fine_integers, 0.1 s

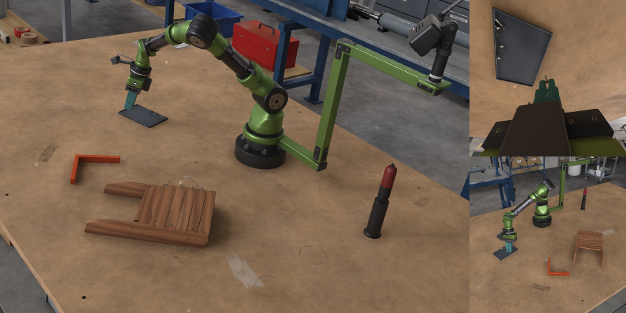R 260 -389 825, 18 -17 -97, 68 73 -1, 6. Camera 1159 1131 1696, -59 -63 -51, -77 62 11
26018,-38918,82498,10618,27094,-1411,611

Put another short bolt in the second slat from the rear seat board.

27713,-36268,85206,8400,28060,-949,0
